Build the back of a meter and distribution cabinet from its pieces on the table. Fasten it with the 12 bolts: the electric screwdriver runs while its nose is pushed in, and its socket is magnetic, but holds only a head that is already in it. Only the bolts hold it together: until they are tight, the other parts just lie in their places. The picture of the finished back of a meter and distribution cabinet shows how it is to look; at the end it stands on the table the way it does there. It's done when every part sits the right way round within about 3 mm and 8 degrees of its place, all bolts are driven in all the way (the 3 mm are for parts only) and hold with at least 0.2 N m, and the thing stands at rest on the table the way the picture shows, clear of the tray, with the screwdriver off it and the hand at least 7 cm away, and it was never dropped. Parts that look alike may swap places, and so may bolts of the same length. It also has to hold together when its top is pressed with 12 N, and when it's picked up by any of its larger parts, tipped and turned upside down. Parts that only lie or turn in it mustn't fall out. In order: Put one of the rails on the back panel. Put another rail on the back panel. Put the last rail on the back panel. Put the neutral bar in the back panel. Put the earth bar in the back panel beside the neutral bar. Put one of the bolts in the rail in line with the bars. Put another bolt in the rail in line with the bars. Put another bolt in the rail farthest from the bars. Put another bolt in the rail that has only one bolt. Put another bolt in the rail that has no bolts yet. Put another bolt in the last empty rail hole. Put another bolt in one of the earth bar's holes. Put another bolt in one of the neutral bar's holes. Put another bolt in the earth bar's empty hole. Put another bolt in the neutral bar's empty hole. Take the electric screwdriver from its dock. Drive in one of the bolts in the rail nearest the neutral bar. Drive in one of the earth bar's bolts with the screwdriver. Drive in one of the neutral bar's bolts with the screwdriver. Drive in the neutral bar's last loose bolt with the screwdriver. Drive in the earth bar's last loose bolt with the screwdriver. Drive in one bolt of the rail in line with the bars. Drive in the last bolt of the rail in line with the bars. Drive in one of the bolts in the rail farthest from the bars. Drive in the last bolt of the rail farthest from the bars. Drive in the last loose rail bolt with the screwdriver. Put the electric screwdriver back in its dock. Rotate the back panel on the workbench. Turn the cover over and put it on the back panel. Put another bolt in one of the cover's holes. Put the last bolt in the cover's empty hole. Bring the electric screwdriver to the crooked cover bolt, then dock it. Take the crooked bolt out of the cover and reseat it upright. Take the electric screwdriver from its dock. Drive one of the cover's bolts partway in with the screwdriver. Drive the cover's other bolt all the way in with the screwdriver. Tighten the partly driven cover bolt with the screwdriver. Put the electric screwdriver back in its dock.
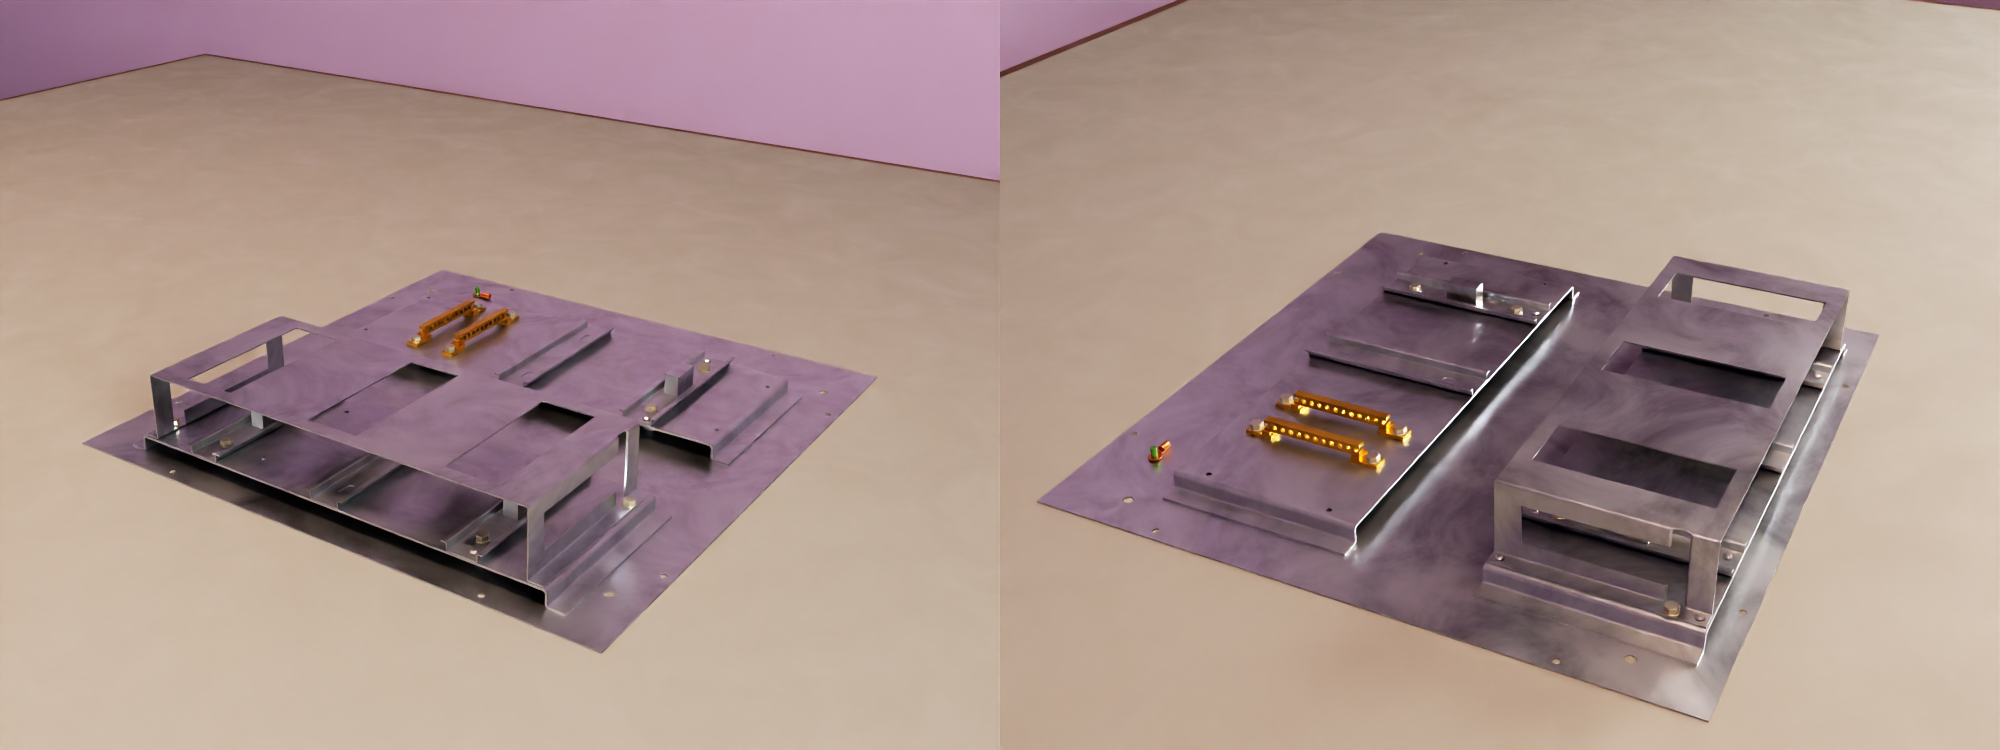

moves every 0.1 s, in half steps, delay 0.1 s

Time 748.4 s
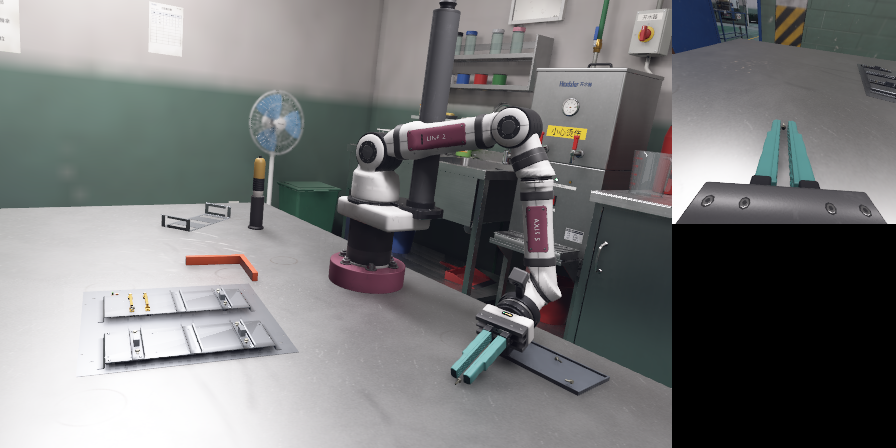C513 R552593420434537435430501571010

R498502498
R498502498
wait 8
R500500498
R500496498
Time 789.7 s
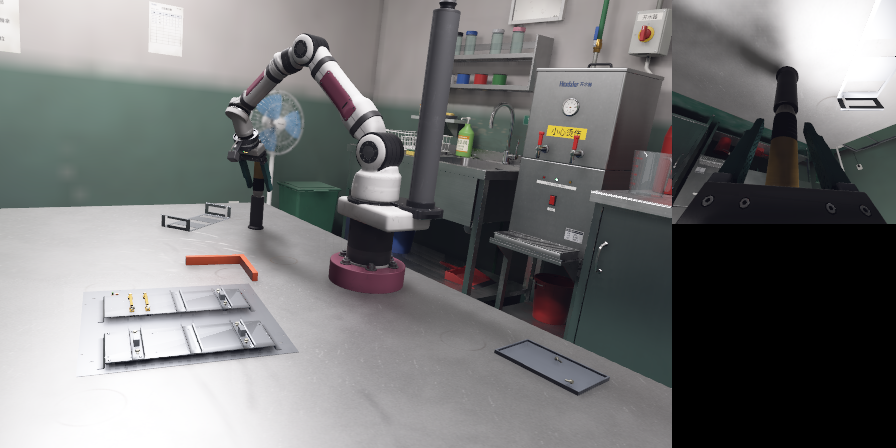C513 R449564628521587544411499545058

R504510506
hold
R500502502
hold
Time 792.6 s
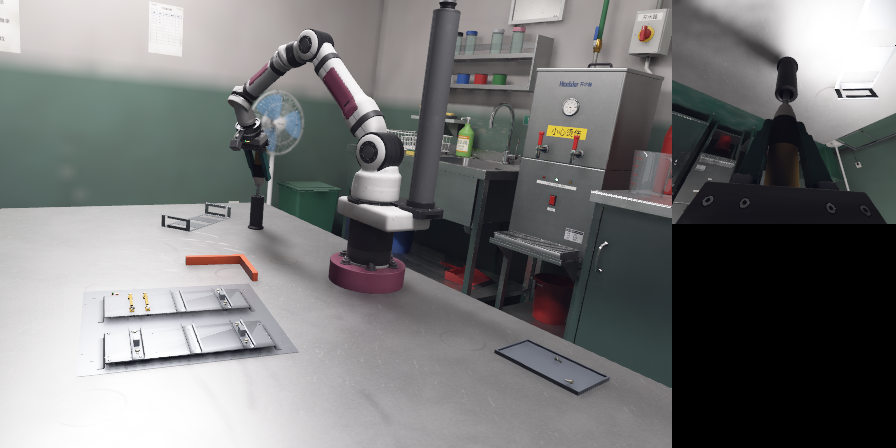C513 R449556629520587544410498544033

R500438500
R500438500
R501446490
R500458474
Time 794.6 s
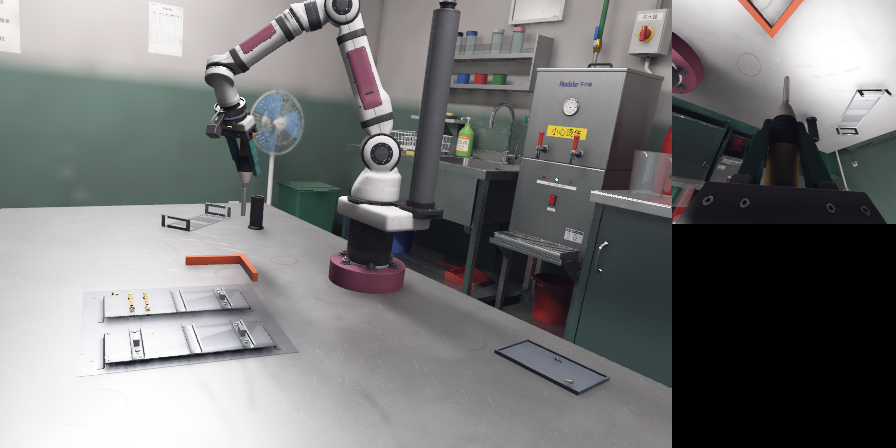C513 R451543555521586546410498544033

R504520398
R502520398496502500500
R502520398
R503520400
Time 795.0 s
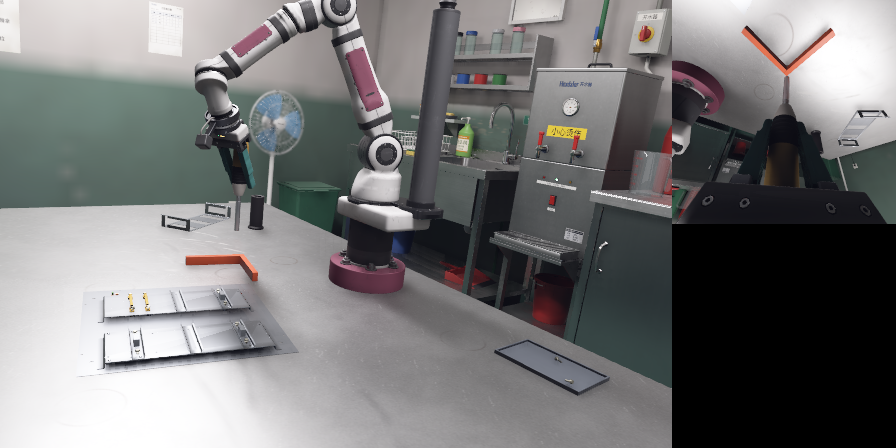C513 R451547535521586546410498544033

R503520400
R503522400
R503522400
R502522398
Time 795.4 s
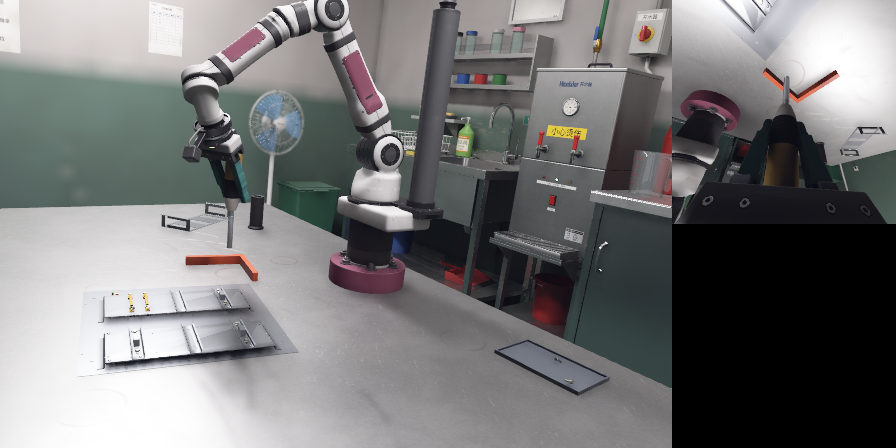C513 R452551511521586546411498545033

R503524406
R502524418
R503522438
R501518460
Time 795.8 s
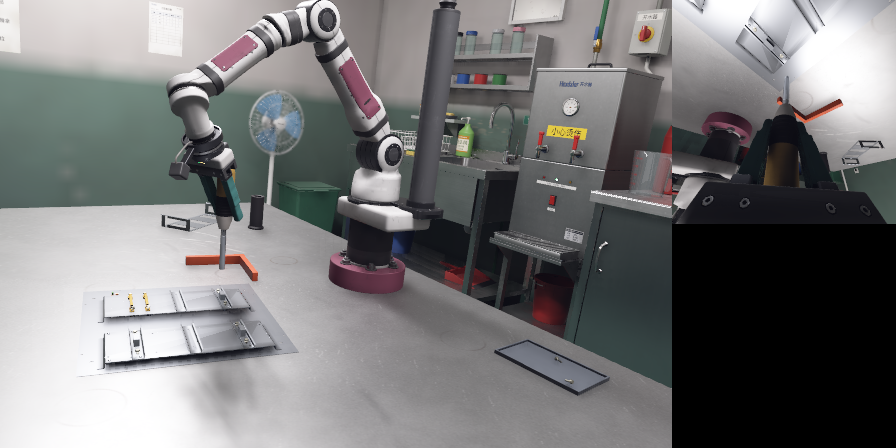C513 R452556491521586546411498545033

R499512480
R501508492
hold
hold
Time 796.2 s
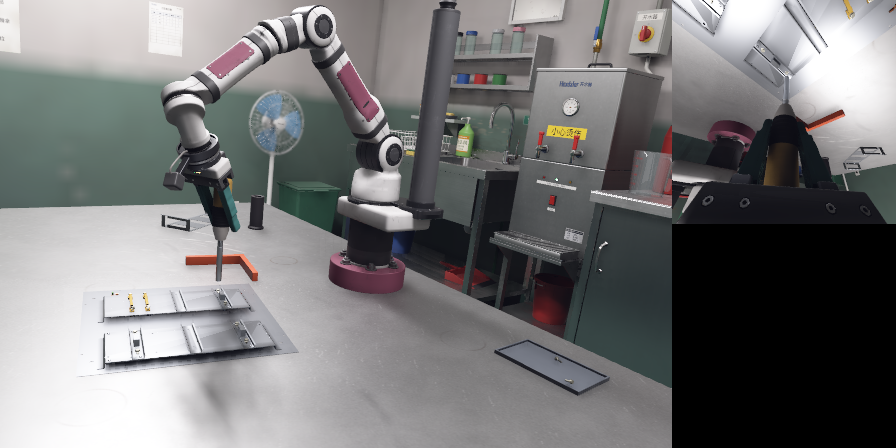C513 R453559486521587545411498545033

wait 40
R500500500
R500504500500496500500
R500510500500492500500
R500514500500490502500
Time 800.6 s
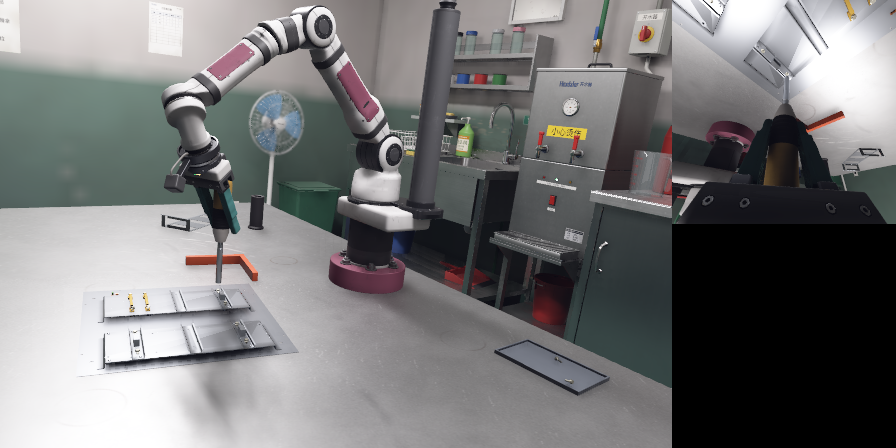C513 R453560486520587545410498543033

R500514502500492502500
R500508500500496500500
R500504500
R500504500
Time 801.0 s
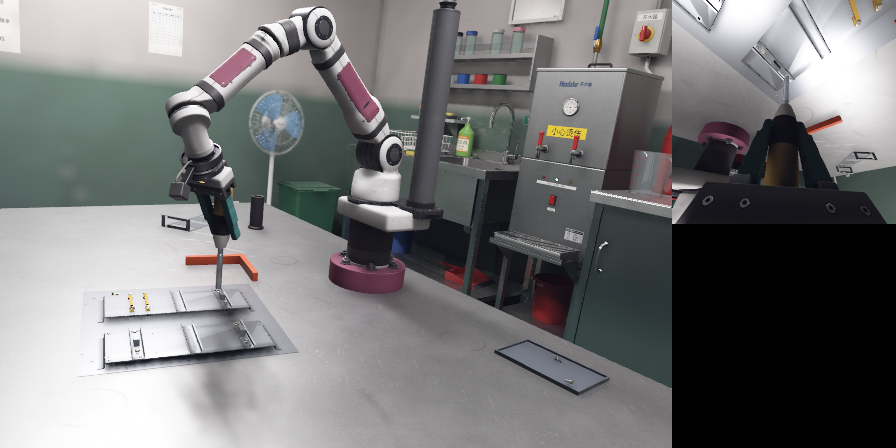C513 R453563486518587546408498539033

R500506500
R500508500
R500508500
R500508500
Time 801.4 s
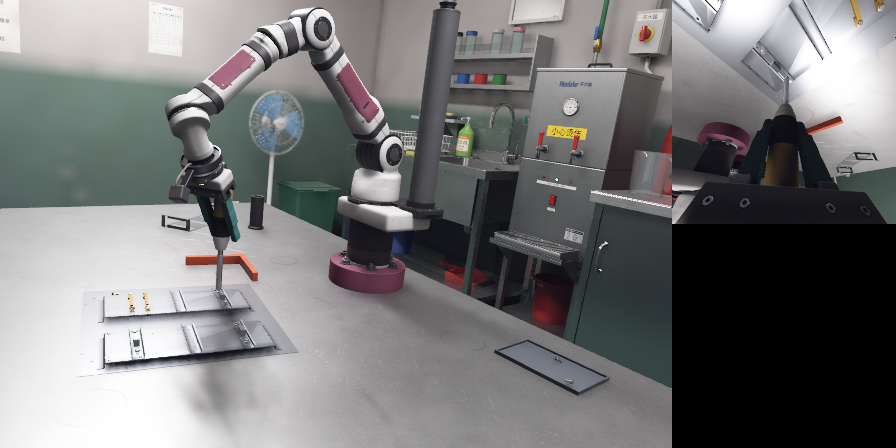C513 R453564486518587546408498539033

R500508500
R498508500
R500508500
hold
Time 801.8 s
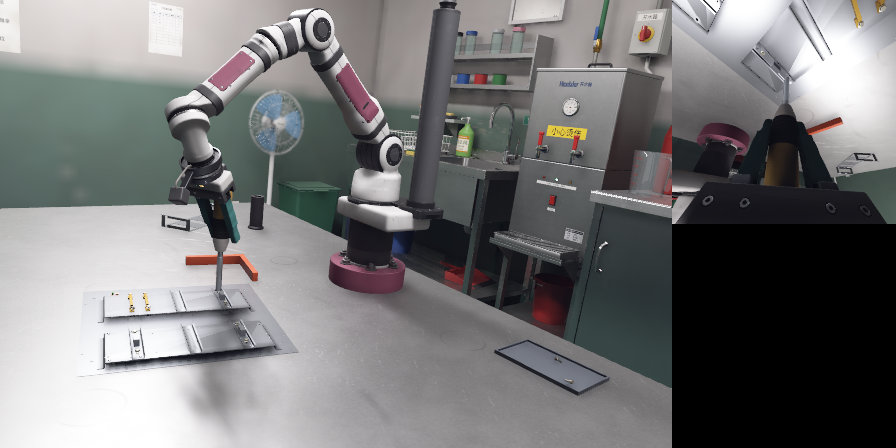C513 R453564486518587547408498539033

R500506502
hold
R500506500
R500506500
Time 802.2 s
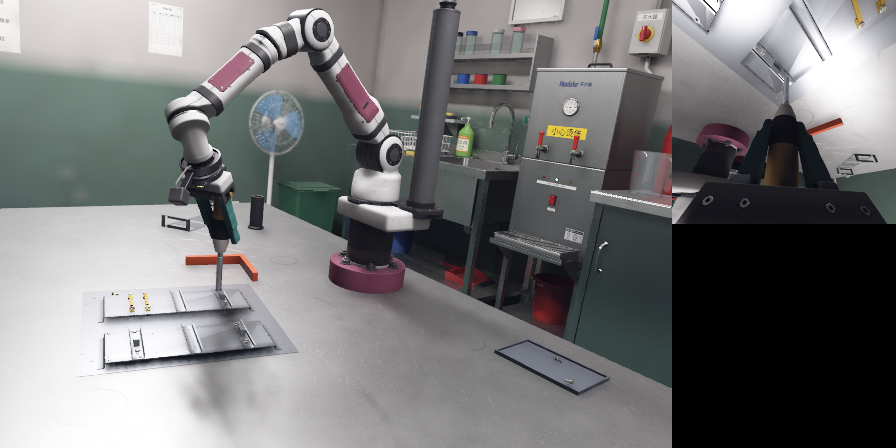C513 R452565486518587546408498539033

hold
hold
hold
R500506500
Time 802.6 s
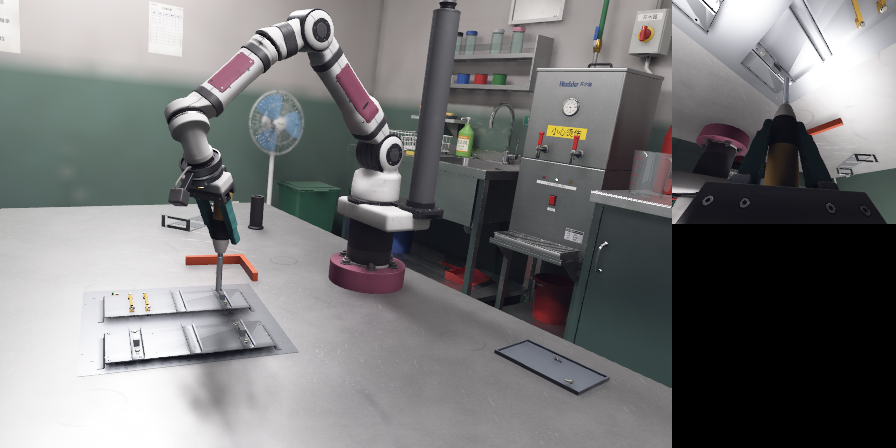C513 R452565486518587546408498539033

hold
hold
R500506502
hold
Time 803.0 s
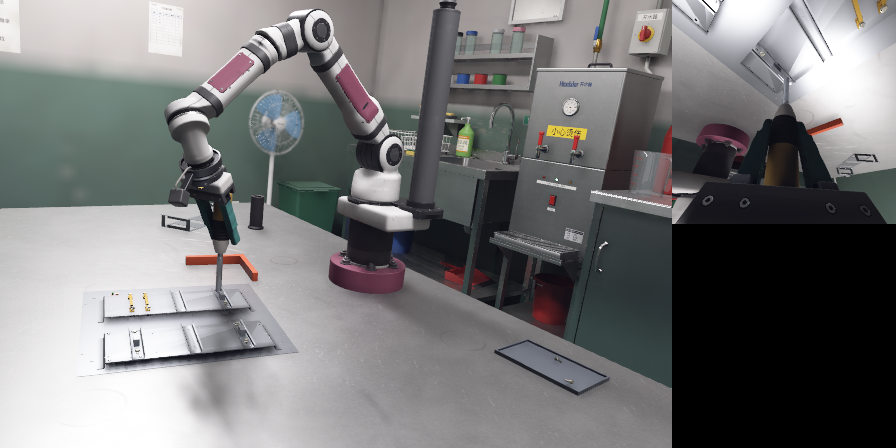C513 R452565486518587547408498539033

R500506500
R500506500
hold
hold
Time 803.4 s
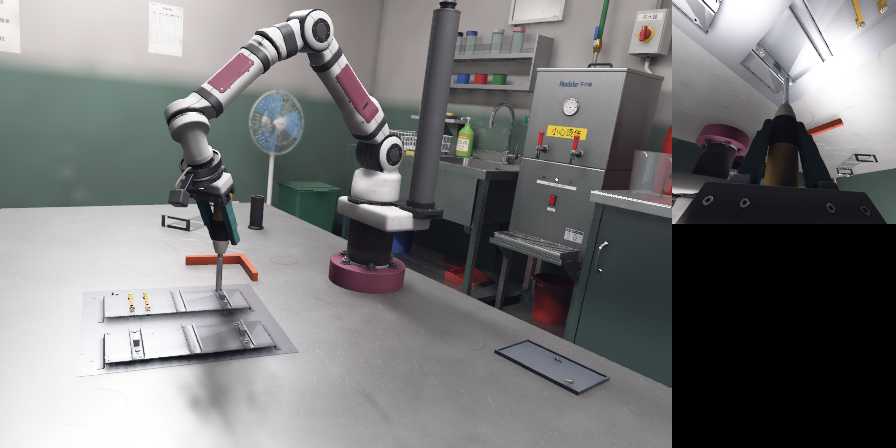C513 R452565486518587546408498539033

hold
R500506500
hold
hold
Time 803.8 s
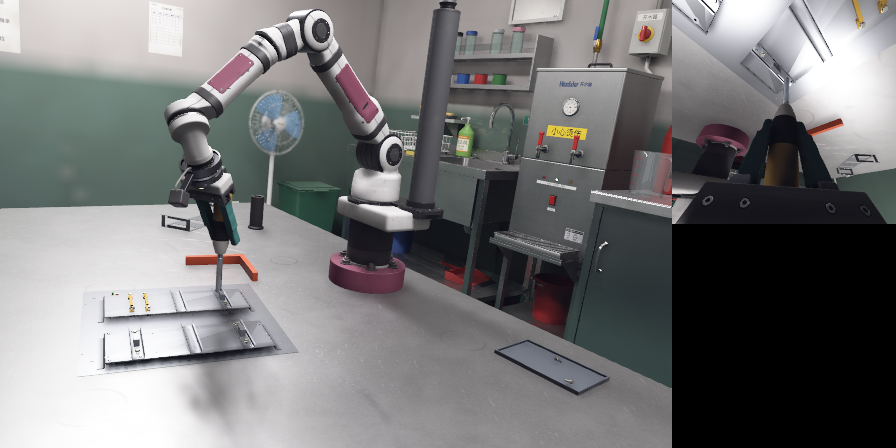C513 R452566486518587546408498539033

R500506502
hold
R500506500
R500506500
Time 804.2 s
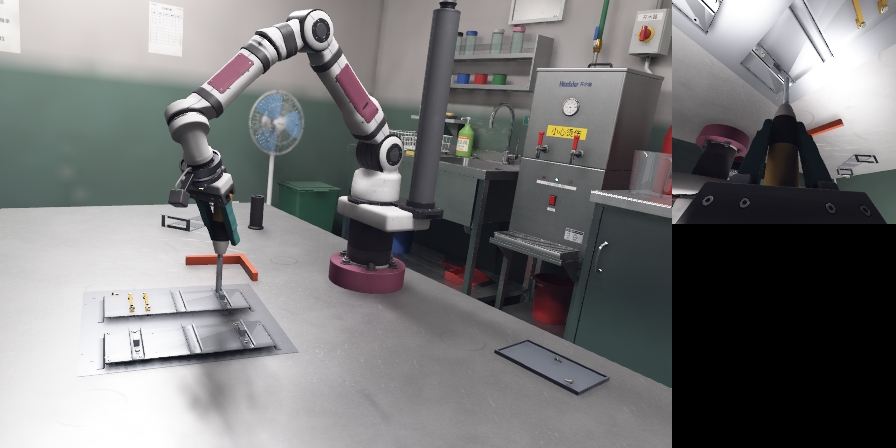C513 R452566486518587546408498539033

hold
hold
R500508500
hold
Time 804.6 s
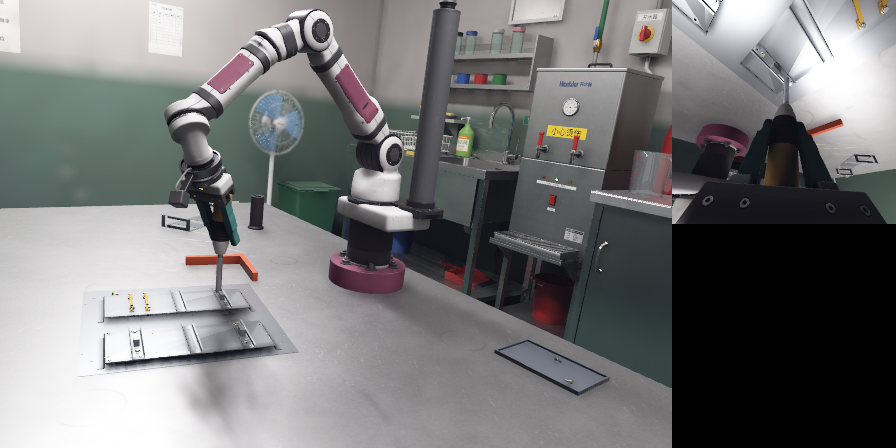C513 R452566486518587547408498538033

hold
hold
hold
hold
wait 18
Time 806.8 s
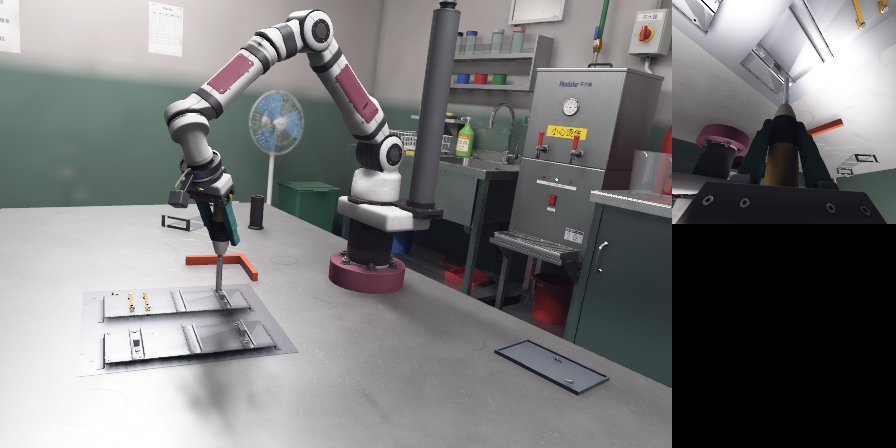C513 R452566486518587547408498539033

hold
hold
hold
hold
